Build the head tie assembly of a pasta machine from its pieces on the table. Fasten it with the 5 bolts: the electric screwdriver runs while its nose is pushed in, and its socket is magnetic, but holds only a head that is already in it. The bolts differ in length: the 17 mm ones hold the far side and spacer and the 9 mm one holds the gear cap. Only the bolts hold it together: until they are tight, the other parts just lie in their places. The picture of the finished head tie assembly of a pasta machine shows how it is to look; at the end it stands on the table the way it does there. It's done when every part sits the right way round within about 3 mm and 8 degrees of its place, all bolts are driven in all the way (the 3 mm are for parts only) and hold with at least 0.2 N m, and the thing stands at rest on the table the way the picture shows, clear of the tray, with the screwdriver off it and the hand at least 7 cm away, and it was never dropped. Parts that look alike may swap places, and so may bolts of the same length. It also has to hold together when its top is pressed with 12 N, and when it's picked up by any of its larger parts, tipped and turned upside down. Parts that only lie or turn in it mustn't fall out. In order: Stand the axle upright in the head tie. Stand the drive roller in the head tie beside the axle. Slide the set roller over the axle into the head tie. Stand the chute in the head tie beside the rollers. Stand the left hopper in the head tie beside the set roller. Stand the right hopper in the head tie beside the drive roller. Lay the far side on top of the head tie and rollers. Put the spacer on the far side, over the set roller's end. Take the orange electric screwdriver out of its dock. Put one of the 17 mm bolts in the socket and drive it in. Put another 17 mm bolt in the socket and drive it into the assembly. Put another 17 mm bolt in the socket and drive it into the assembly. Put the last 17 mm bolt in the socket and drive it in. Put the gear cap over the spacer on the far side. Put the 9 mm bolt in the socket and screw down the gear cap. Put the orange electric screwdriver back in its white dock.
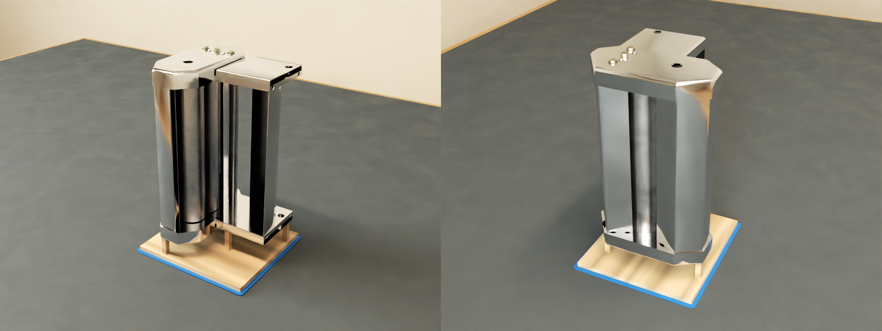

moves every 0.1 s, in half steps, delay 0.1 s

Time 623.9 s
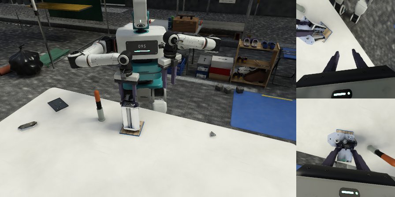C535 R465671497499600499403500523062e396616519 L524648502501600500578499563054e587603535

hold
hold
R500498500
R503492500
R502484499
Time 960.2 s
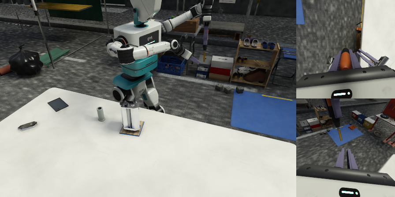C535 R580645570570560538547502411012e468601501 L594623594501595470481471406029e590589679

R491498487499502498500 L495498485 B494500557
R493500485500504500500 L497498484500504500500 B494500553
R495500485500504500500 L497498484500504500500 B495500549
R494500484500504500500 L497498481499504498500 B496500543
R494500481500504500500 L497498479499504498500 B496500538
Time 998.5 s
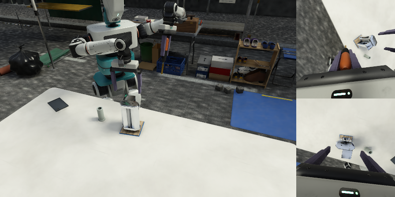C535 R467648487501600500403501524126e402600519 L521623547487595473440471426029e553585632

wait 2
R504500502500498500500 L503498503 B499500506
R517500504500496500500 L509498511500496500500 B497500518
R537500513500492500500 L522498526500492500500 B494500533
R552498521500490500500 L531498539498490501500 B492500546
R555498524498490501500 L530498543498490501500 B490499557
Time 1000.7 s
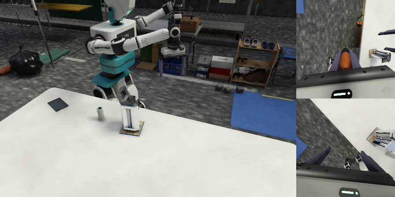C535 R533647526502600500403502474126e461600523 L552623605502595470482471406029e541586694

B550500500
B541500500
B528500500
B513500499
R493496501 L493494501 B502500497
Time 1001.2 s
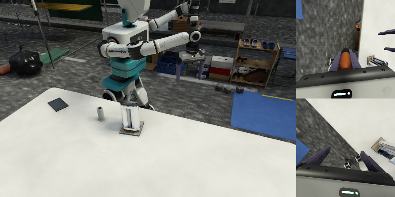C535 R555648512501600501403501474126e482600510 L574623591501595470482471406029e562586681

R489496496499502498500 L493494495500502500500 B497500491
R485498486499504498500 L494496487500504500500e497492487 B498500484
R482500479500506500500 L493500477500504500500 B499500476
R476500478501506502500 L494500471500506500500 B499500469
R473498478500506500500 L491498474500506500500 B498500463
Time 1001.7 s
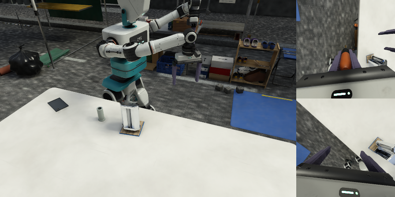C535 R546648505501600500402501482126e474600506 L571623583499595470476471408029e564585673

R473500481500506500500 L489496475499506498500 B498500456
R474500483500506500500 L490496477499506498500 B498500450
R474500485500506500500 L489500478500506500500 B498500444
R474500488500504500500 L489500481500504500500 B497500439
R475500490502504499500 L487498482499504498500 B496500435
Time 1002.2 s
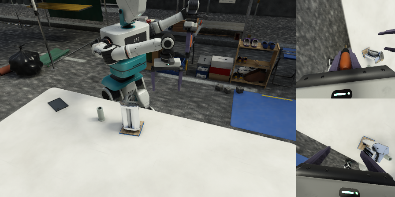C535 R515648486501600499400501505126e445601501 L557623556492595471454471416029e570585645

R477500491503504500500 L487496485499504498500 B496500431
R479500494501504502500 L490496488500504500500 B496500427
R482500494498504501500 L491498489500504500500 B496501423
R485498497500504500500 L489498491 B496501421
R487498500 L490498495497502500500 B496500420
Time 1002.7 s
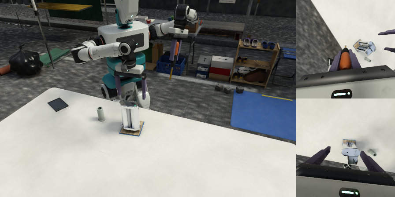C535 R468648474501600499407501536126e405602508 L530623527483595475430471434029e568584609

R489500499 L492498497498502501500 B496500419
R492500499 L495498497500502500500 B496500418
R496500501498502501500 B496501419
B496501420
R504498502501500502500 L503498503 B496500421
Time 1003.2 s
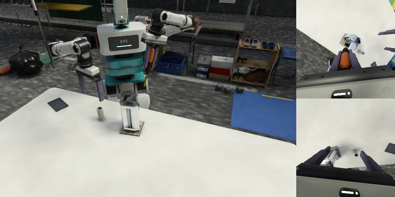C535 R417648478501600499424501564126e367602530 L493623507476595482413471461029e555584573

R506498500 L504498502 B496500423
R506500498500498500500 L507498502500498500500 B496500427
R512500495 L511498504 B496500431
R516500494500496500500 L514496504498496501500 B497500434
R518500493 L515496503 B497500439
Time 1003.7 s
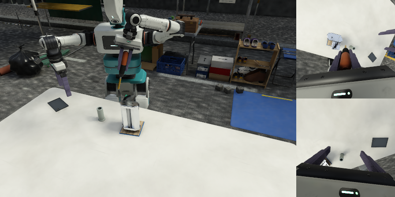C535 R377648494501600499445501583126e344602558 L458623502472596489405471487029e536584547

R518500490500496500500 L517498501500496500500 B497500444
R519500489500496500500 L521498500 B497500450
R521498487500496500500 L523498499500496500500e518496508 B498501456
R524500485500494500500 L523498499500494500500 B498501462
R525500483500494500500 L524498497500494500500 B498500469
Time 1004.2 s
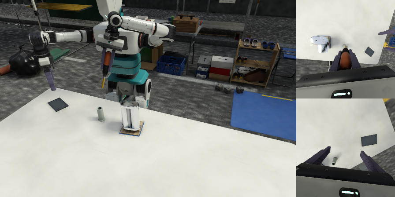C535 R356648510501600499460501592126e336601579 L437623503471595494404471503029e522584533

R524500482500494500500 L526500499500494500500 B499499476
R523500480498494501500 L527498498500494500500 B499500483
R527500479500494503500 L529498496501494502500 B500500491
R530498479501494502500 L530498498501494502500
R526498481500494500500 L526498499500494500500
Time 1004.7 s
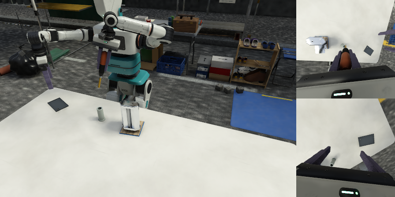C535 R353648513500600499462501592126e339600583 L434623504470595495405471505029e521585529

R515500487 L517498498
R508500493 L508498501
L503498500
R500500500500498500500
hold
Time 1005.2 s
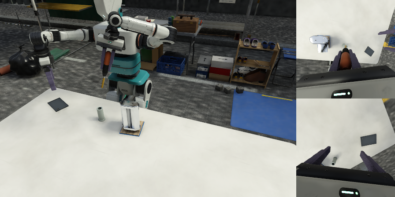C535 R357648509500600499459501591126e343600580 L438623504470595494404471503029e524586530

R502500499 L500498500500498500500
R502500499
hold
hold
hold
L507498496500500497500
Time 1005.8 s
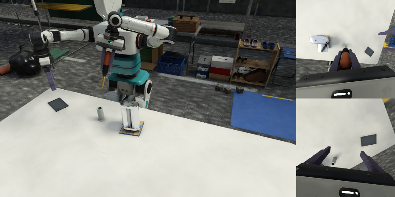C535 R357648509500600499459501591126e343600580 L438623503471595494404471502029e524586530

L528498484502500493500
L553498470504500486500
L577498457504500478500
L585502455505498472500
L579516463505498472500e494494500
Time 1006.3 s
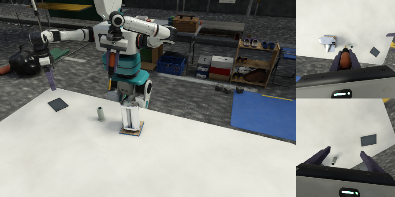C535 R357648509500600499459501591126e343600580 L449623497481598497402481501029e524586530

L561534476503500473500e497490503
L534538487501500483500e501492504
L512530495
L503514500500500497500
L500504500
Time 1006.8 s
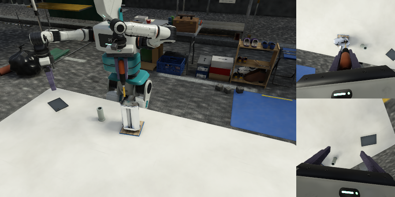C535 R357648509500600499459501591126e343600580 L462631491499600499400499500029e524585530

hold
hold
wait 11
L500500500
L498508501
L497516503
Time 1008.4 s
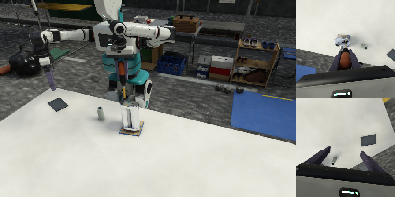C535 R357648509500600499459501591126e343600580 L462632491500600500400500500029e524586530

L497518503
L498516501
L498510501
L500506500
L500504500
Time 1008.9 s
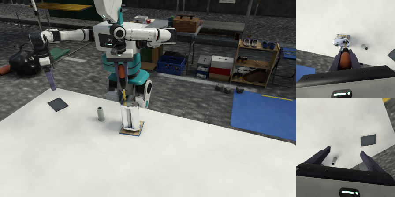C535 R357648509500600499459501591126e343600580 L462637491500600500400500500029e525588529

L500504500
hold
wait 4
L500500500
L501506502
L501510502
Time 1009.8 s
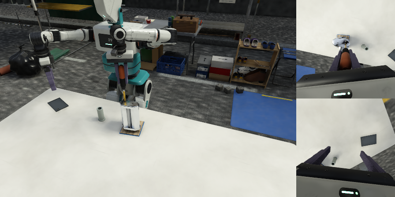C535 R357648509500600499459501591126e343600580 L462638491500600500400500500029e525588529

L501512502
L502516499
L502514499
hold
L503512497
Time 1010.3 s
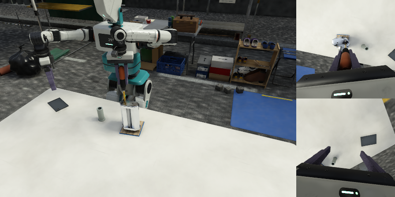C535 R357647510500600499459501591126e343600580 L462639492499600500400499501029e525589529

L500514497
hold
L499512498
L499510498
L499512498
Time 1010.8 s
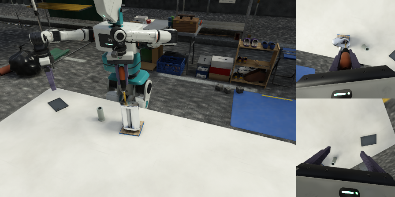C535 R357648510500600499459501591126e343600580 L462640492500600499400500500029e525589529

L499514498
L500514497
hold
L502516499
hold
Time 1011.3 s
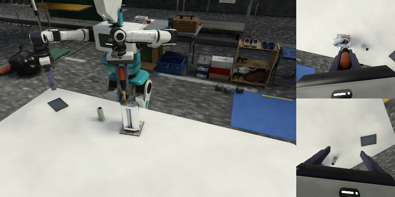C535 R357647510500600499459501591126e343600580 L462640492500600500400500499029e525589529

hold
hold
L499514498
hold
hold
hold
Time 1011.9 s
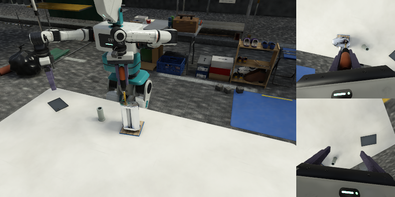C535 R357647510500600499459501591126e343600580 L462640492500600499400500500029e525589529

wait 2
L499510498
L497502500
L497496500
L497494500
L497492500
L497488500
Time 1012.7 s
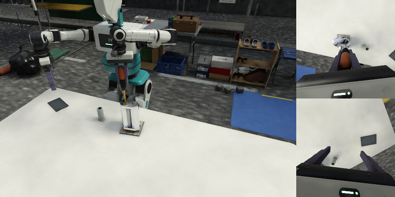C535 R357648509500600499459501591126e343600580 L462639492500600500400500500029e525589529

L498486501
L500492500498500501500
L500498500
hold
hold
L500498497
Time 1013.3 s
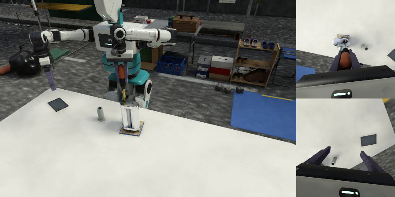C535 R357648509500600499459501591126e343600580 L461637492499600499400499500029e525588529

L499498490
L496498483
L494496478
L496496477
L499496477
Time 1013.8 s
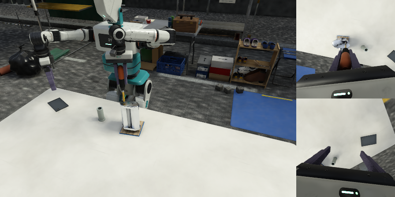C535 R357648509500600499459501591126e343600580 L461637488499600500400499500029e522588528

L499498480
L499502490
L500506497
L500506500
hold
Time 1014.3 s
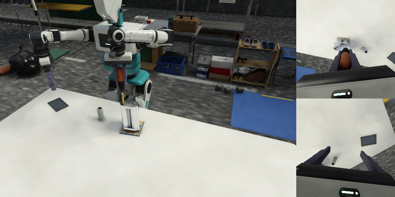C535 R357648509500600499459501591126e343600580 L460637484499600499400499500029e520589527

L501500502
hold
L500498500
hold
hold
L500500500
